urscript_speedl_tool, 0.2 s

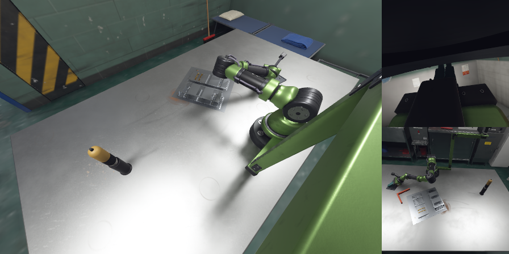R 513 505 757, 44 40 80, -88 0 48, 6. Camera 531, 0 85 52, 100 0 0

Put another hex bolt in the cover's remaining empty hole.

speedl(in_tool([-0.030, 0.020, -0.064, -0.66, 0.22, -0.37]), a=5)
rq_move(246)
